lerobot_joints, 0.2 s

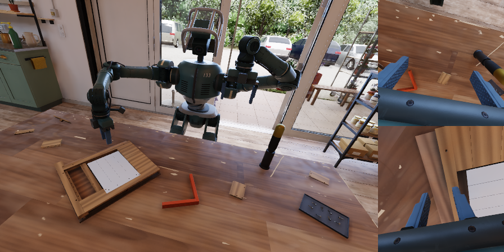R joints 101 45 -106 73 -80 85 -121, 554 -316 78, -1 0 -100, 53 85 0, 40. L joints 119 50 -81 103 -63 115 -119, 385 227 306, 0 0 -100, 0 100 0, 110. Torso joints 259. Base. Camera 1114 159 563, -85 -15 -51, -22 97 8
{"right_j1.pos": 100.8, "right_j2.pos": 45.0, "right_j3.pos": -105.8, "right_j4.pos": 73.5, "right_j5.pos": -80.2, "right_j6.pos": 84.6, "right_j7.pos": -120.8, "right_grip.pos": 36, "left_j1.pos": 118.8, "left_j2.pos": 49.8, "left_j3.pos": -81.0, "left_j4.pos": 102.8, "left_j5.pos": -62.8, "left_j6.pos": 114.7, "left_j7.pos": -119.3, "left_grip.pos": 100, "t1.pos": 258.7, "forward.pos": 0.0, "left.pos": 0.0, "turn_left.pos": 0.0}

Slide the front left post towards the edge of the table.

{"right_j1.pos": 100.7, "right_j2.pos": 45.0, "right_j3.pos": -105.8, "right_j4.pos": 73.4, "right_j5.pos": -80.2, "right_j6.pos": 84.6, "right_j7.pos": -120.9, "right_grip.pos": 36, "left_j1.pos": 118.8, "left_j2.pos": 49.7, "left_j3.pos": -81.0, "left_j4.pos": 102.8, "left_j5.pos": -62.8, "left_j6.pos": 114.7, "left_j7.pos": -119.3, "left_grip.pos": 100, "t1.pos": 258.7, "forward.pos": 4.0, "left.pos": 15.3, "turn_left.pos": 0.0}
